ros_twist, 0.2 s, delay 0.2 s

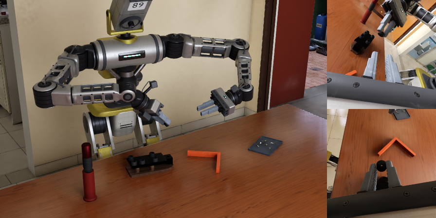R 396 20 171, 0 71 -70, 89 31 32, 21. L 384 186 183, 0 -98 -22, -90 -9 42, 18. Base. Camera 1903 -668 916, -84 38 -39, 41 91 0

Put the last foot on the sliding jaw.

right_twist: {linear: {x: 0.017, y: -0.132, z: -0.084}, angular: {x: -0.90, y: 0.32, z: -0.61}}
right_gripper: {position: 0.017}
left_twist: {linear: {x: -0.009, y: 0.061, z: -0.003}, angular: {x: 0.99, y: -0.50, z: -0.31}}
left_gripper: {position: 0.018}
cmd_vel: {linear: {x: 0.000, y: 0.000}, angular: {z: 0.00}}
